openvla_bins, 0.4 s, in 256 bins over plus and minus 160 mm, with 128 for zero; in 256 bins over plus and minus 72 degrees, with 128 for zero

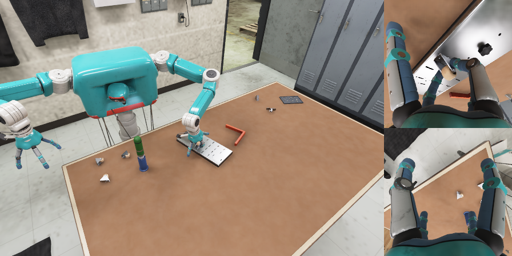R -610 113 861, 0 76 65, 70 -46 55, 126, tips 0 -73 123, 72 0 123, 0 72 123, -72 0 123. L 37 93 1208, 20 60 78, -74 -43 52, 15, tips 0 14 123, 87 0 116, 0 -14 123, -86 0 117. Base. Camera 895, 0 -76 -65

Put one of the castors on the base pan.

128 128 128 128 128 128 255 128 128 128 128 128 128 128 128 128 128 128 128 127 131 131 129 129 127 1 128 128 128 128 128 128 128 128 128 128 128 128 128 128 128
